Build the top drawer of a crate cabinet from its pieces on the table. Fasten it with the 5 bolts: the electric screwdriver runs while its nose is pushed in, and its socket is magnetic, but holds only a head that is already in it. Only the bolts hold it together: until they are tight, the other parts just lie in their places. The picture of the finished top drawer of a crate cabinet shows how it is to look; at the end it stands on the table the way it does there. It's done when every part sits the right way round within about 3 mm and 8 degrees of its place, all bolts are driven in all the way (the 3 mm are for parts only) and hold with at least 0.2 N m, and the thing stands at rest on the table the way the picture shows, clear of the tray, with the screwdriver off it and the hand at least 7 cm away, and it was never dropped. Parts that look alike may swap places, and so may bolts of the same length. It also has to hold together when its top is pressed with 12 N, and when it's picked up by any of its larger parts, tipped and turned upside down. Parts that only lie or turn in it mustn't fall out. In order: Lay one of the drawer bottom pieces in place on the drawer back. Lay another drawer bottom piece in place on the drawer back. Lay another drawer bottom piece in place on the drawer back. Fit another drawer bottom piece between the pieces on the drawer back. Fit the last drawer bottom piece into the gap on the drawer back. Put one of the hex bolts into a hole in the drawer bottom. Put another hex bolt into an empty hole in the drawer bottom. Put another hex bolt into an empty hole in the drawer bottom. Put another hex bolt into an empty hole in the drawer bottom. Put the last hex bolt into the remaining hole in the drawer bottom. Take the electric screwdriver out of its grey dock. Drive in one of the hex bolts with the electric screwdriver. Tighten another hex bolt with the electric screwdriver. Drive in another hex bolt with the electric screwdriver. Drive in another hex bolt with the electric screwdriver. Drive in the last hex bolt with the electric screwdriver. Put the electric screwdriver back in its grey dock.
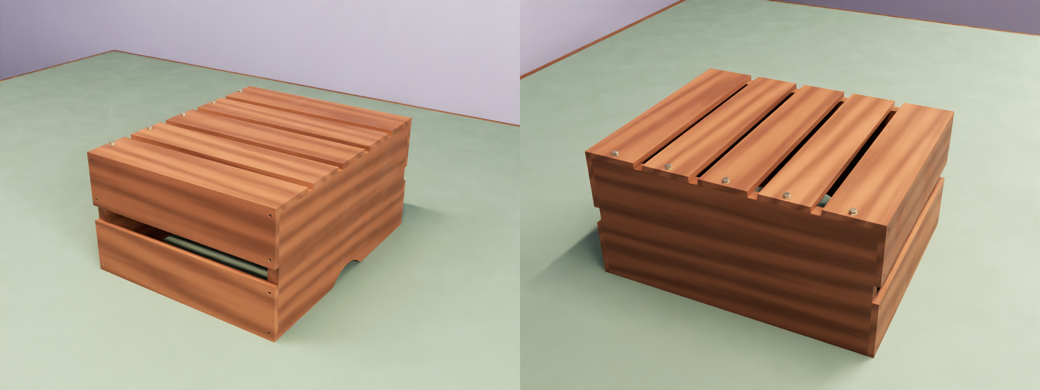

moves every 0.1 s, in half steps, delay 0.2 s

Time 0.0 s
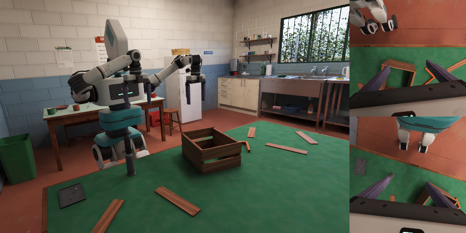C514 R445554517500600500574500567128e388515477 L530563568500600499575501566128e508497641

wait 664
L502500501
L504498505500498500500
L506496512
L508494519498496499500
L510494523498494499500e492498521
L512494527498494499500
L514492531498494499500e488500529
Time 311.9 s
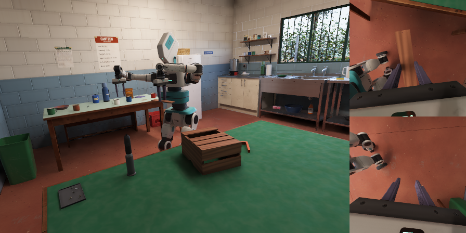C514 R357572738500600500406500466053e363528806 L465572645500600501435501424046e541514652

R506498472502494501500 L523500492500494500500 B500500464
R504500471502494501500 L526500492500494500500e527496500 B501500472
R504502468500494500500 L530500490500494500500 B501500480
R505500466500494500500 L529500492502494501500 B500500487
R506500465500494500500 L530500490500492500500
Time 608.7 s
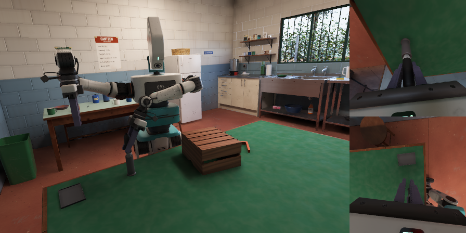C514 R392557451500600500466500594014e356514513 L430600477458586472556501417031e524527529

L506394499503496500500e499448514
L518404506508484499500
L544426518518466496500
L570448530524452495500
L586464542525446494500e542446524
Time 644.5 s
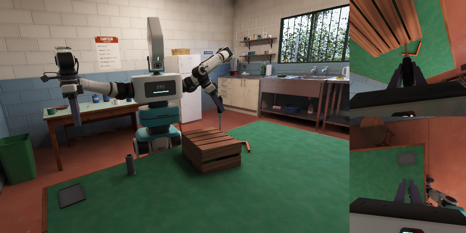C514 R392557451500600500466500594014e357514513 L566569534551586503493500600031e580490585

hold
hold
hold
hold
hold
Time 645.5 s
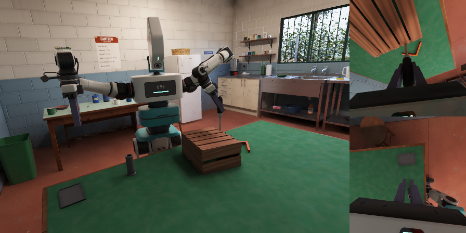C514 R392557451500600500466500594014e357514513 L566569534551586503493500600031e580490585

hold
hold
hold
L500510500
hold
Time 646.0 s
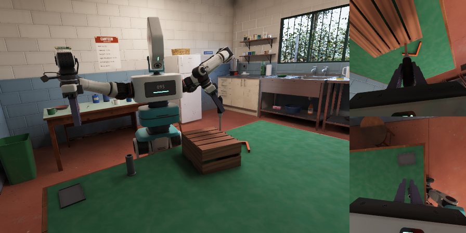C514 R392557451500600500466500594014e357514513 L566570534551586504493500600031e580490584

hold
hold
hold
hold
hold
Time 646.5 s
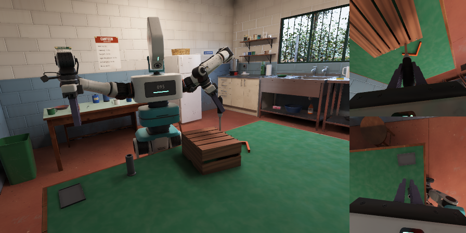C514 R392557451500600500466500594014e357514513 L566570534551586503493500600031e580490584

hold
L500510500
hold
hold
hold
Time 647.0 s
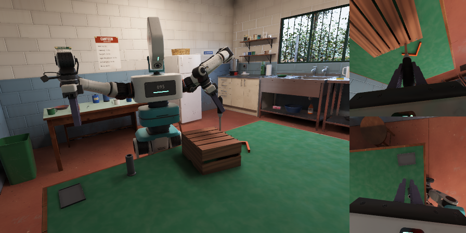C514 R392557451500600500466500594014e357514513 L566570534551586504492500600031e580490584

hold
hold
hold
hold
hold
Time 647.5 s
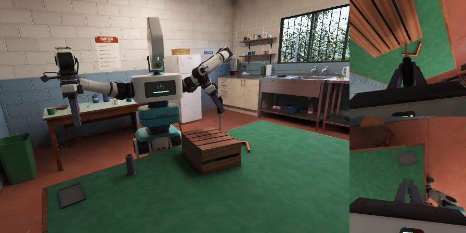C514 R392557451500600500466500594014e357514513 L566570534551586503493500600031e580490584

hold
hold
hold
hold
hold
L500504500
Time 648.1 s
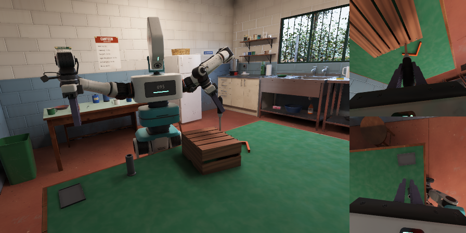C514 R392557451500600500466500594014e357514513 L566570534551586503493500600031e580490584

L500498500
L500494500
L500492500
L500490500
L500486500
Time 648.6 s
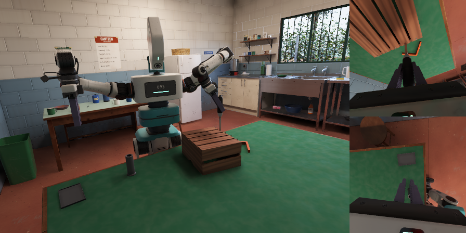C514 R392557451500600500466500594014e357514513 L566569534551586503493500600031e580490585

hold
hold
hold
hold
hold
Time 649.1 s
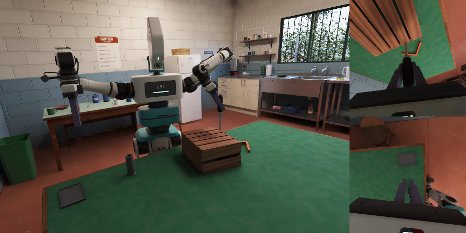C514 R392557451500600500466500594014e357514513 L566567534551586503493500600031e580490586

hold
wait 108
L500496497
L503490490
L507486478
L513486462
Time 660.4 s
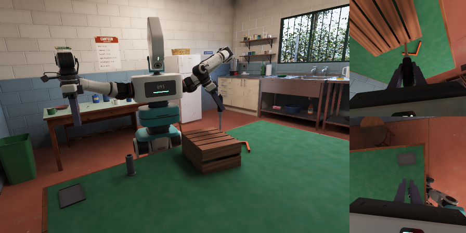C514 R392557451500600500466500594014e357514513 L566567534551586503493500600031e580490586

L519492452
L520496450e489500474
L517500458
L508502476
L500504493
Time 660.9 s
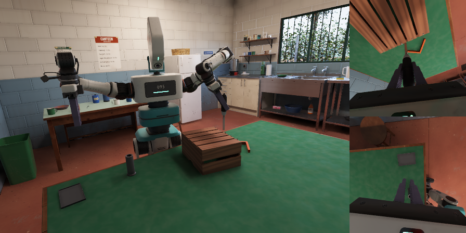C514 R392557451500600500466500594014e357514513 L569565525550586504493500600031e578490581

L500506500
L499506502
L499506502
L500506500
L500506500
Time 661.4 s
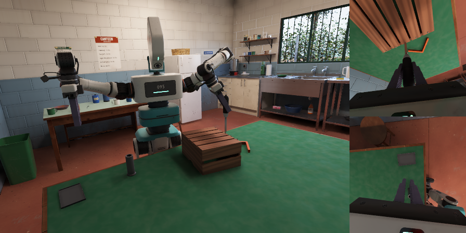C514 R392557451500600500466500594014e357514513 L571566521551586503493500600031e578491579

L499506502
L497506500
L497510500
L500512500
L500512500
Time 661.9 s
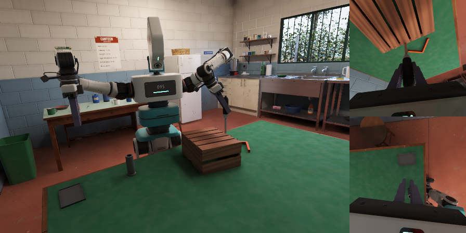C514 R392557451500600500466500594014e357514513 L571568521551586503493500600031e578491578

L500512500
hold
hold
hold
hold
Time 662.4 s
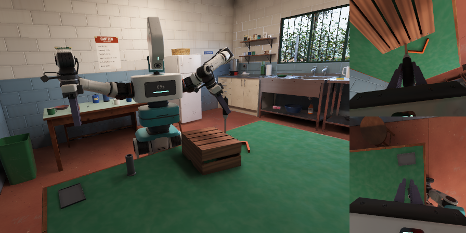C514 R392557451500600500466500594014e357514513 L571569521551586503493500600031e578491578

hold
hold
L500510500
hold
hold
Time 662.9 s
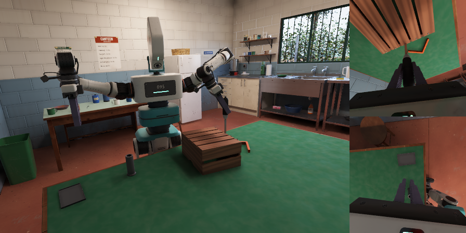C514 R392557451500600500466500594014e357514513 L571569521551586503493500600031e578491577

L503510500
hold
hold
hold
L500510500
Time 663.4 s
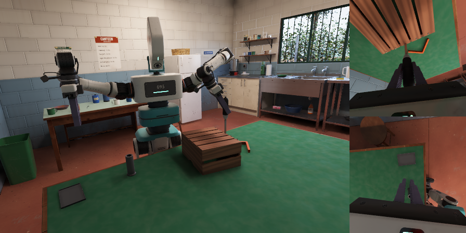C514 R392557451500600500466500594014e357514513 L571569521551586503493500600031e578492578

hold
hold
hold
hold
L502510501
